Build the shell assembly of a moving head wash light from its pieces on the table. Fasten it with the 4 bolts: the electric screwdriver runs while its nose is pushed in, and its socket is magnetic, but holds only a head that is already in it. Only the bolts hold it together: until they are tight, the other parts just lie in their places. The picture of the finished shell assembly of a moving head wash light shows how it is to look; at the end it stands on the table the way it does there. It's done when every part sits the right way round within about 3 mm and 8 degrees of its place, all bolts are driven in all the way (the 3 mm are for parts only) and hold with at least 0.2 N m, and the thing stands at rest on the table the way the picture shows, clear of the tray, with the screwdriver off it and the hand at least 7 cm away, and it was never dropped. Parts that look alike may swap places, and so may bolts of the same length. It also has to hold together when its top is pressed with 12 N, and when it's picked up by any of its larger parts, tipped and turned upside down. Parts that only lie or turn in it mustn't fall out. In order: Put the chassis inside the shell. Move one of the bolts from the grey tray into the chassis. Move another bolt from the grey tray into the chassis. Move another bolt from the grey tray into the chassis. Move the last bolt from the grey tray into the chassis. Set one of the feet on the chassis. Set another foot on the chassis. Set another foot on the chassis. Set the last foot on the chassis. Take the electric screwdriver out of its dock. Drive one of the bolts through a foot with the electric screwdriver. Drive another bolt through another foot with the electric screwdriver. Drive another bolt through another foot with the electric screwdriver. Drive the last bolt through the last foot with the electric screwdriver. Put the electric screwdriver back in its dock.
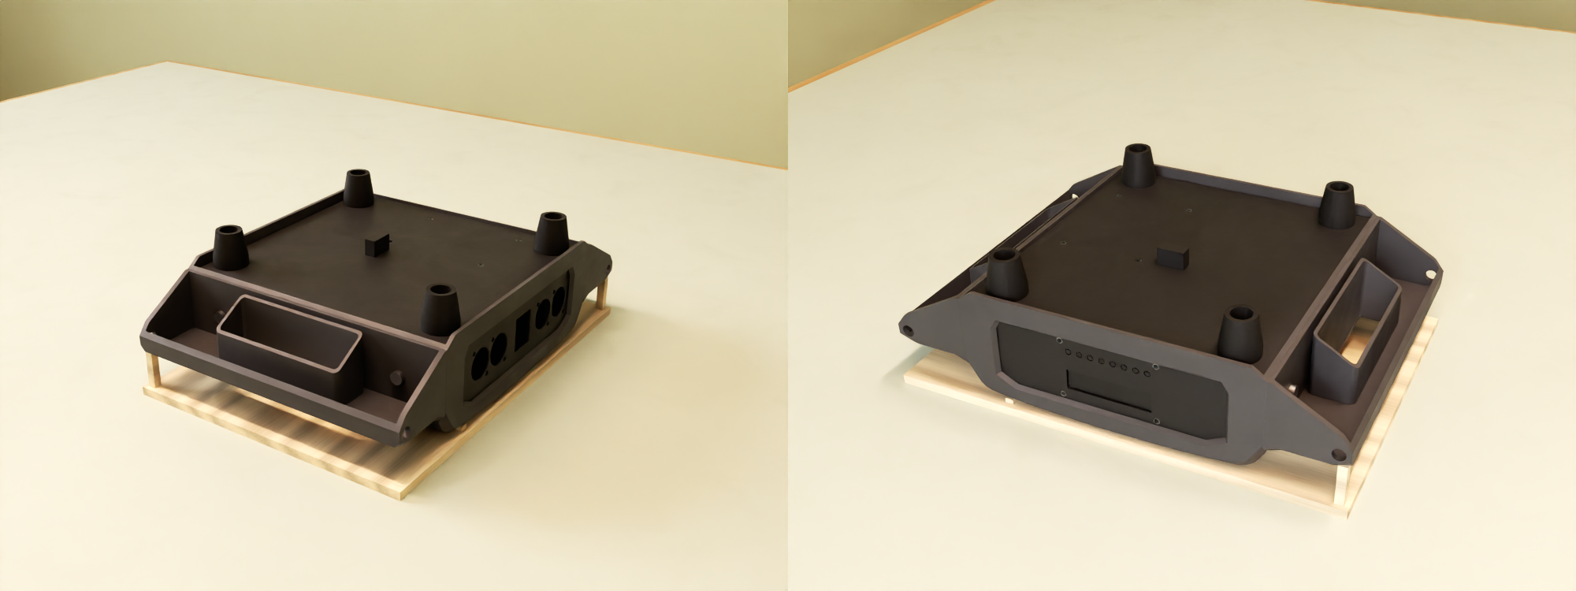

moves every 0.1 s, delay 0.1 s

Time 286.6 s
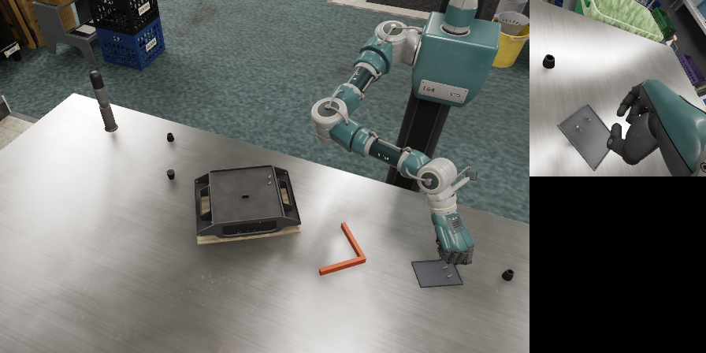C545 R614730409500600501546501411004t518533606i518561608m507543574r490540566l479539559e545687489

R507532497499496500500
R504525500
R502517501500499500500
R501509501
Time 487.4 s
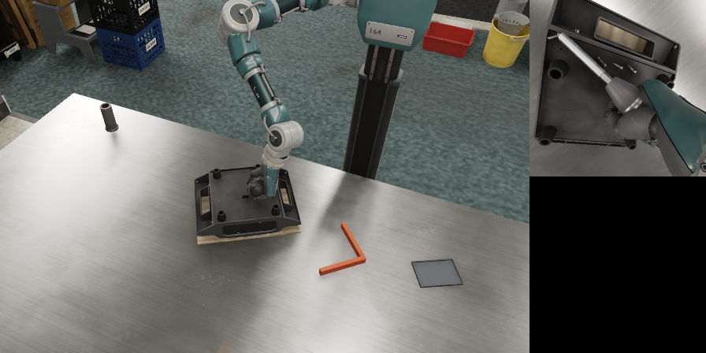C545 R484725461414551507548584475000t537564603i519534574m505534574r491529572l479528570e483633521

R500492506504510517500m500507477
R500493505503509516500
R500494504502507512500e512512490
R501496502502504507500
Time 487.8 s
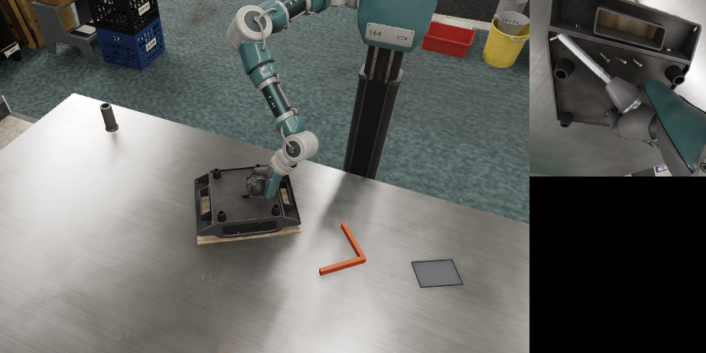C545 R483721464406528521523594474000t537564603i519534574m505534574r491529572l479528570e490634513

R501497501501502503500l498512474
R502497499
R501495496
R501495494
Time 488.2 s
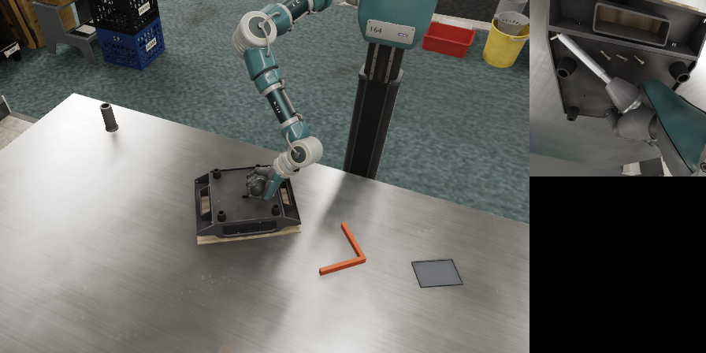C545 R483719464406521525515596476000t537564603i519534574m505534574r491529572l479528570e492636512

R501496495
hold
hold
hold
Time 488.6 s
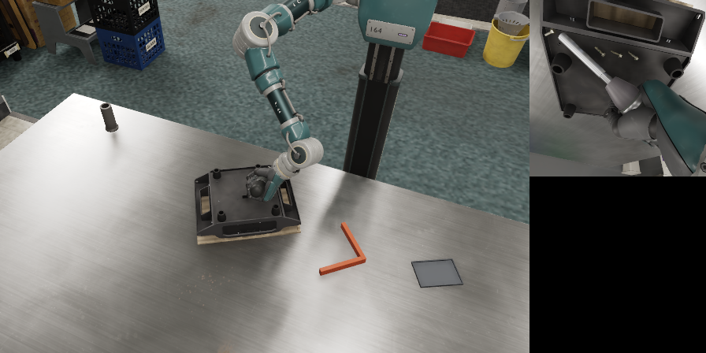C545 R483718462406521525515596475000t537564603i519534574m505534574r491529572l479528570e493636511

hold
Rm501507477
Rl499512474
hold
hold
hold
Rm500507477
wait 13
Rl499513474
hold
hold
hold
hold
Rm499507477
hold
hold
hold
hold
Rm500507477
hold
R502496500t497510494
R502492501l499512474
R503487501498499498500
R504483502496497498500i501508478
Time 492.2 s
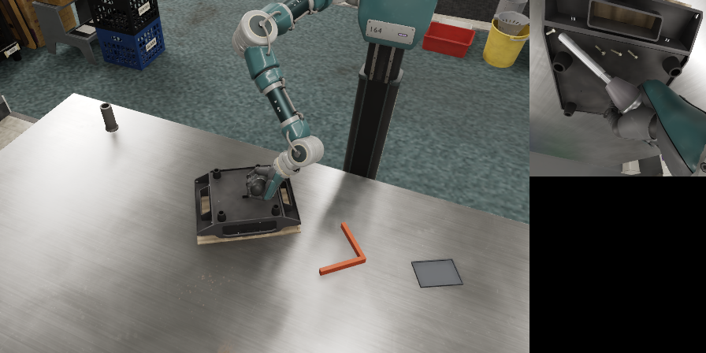C545 R483717462406521525515596475000t536564603i519534574m505534574r491529572l479528570e493635511

R506481503492494498500
R508484504489492497500
R509487504487490496500
R509488504486489496500
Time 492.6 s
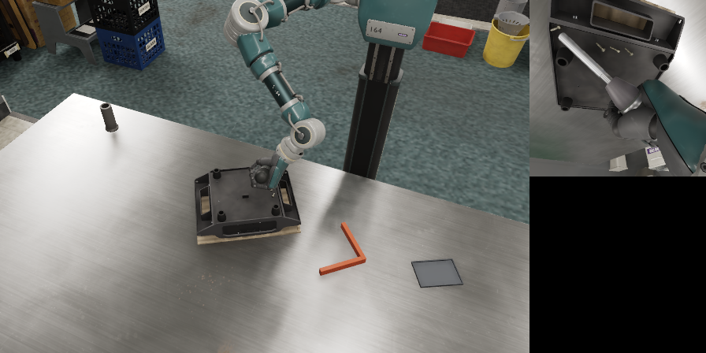C545 R485711463405527513521592466000t536564603i520534574m505534574r491529572l479528570e487630516

R509488505485488496500l498512474
R509488506485488496500
R508488507486489496500e484492525
R508488507486489496500
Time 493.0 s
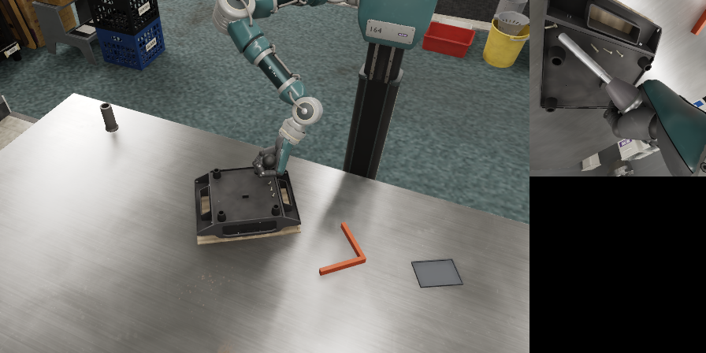C545 R488706464406532490533581452000t536564603i520534574m505534574r491529571l479528570e479626526

R507488508486489496500
R507490509486488496500i500508478m501507477
R507490511486488496500e483511540
R506490512485488496500l499513474
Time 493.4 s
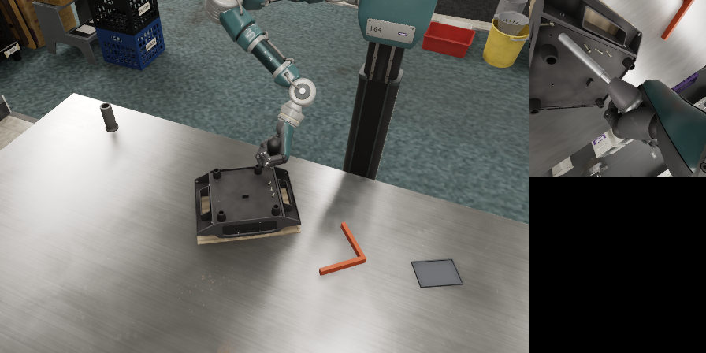C545 R491702466411533468546568443000t536564603i519534574m506533574r491529571l479528570e472624538

R505489512485489496500
R505489511486489496500
R506492511486488496500m500507477
R505492511486488497500r498510475
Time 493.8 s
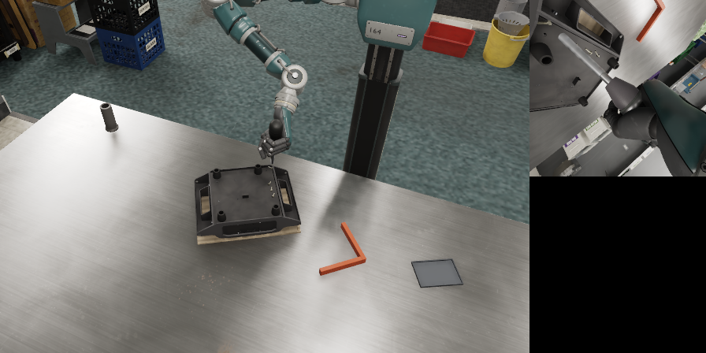C545 R493698470420529448559553439000t536564603i519534574m506533574r491529571l479528570e467629555

R504493512486488497500
R504492513485488496500
R504494513486489496500
R503499511488490497500
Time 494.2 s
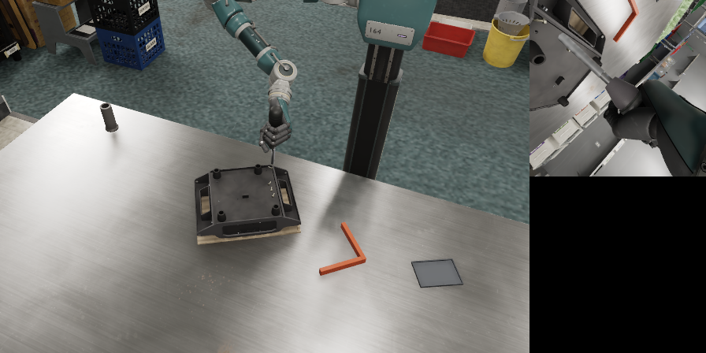C545 R495695474431520430571536440000t536564603i519534574m506533574r491529571l479528570e465633573

R502504508491492498500r499510475
R502508505495495499500
R501507502
hold
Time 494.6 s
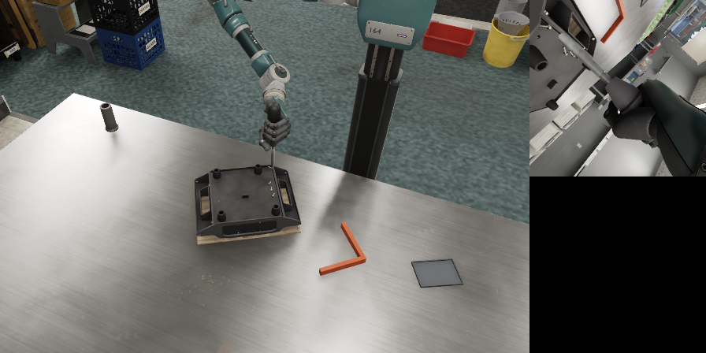C545 R496697477439513422578528444000t536564603i519534574m506533574r491529571l479528570e465636581

Ri501508478
hold
hold
hold
hold
hold
Rt498510494
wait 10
Rm499507477
Rr499510475
hold
hold
Rt497510493
Rm500507477
hold
Rt497510494i500508479
hold
hold
hold
hold
Rt497510494
hold
hold
R501500502
R501502504
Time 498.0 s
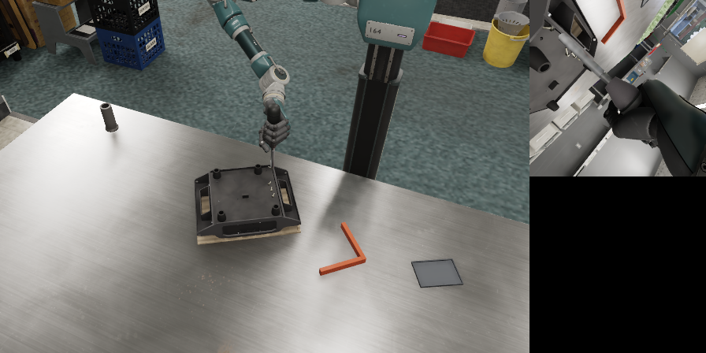C545 R495698477439513422578528444000t537564603i519534574m505533574r491529571l479528570e465636581

R500503504
R500503503
R501502501
R502501501
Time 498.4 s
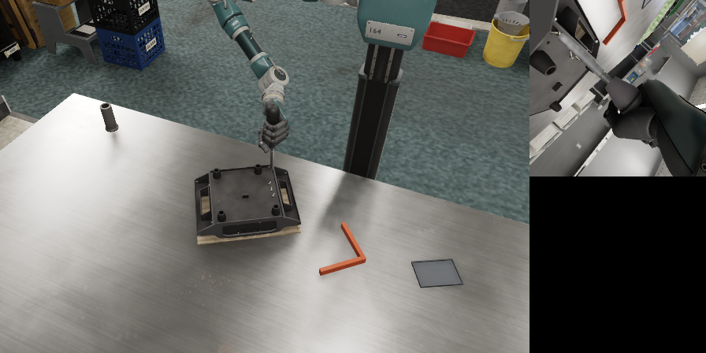C545 R495699478439513422578528444000t537564603i519534574m505533574r491529571l479528570e465636582

R502500500
R502501500m501507477
R501501499r500510475
R500500498
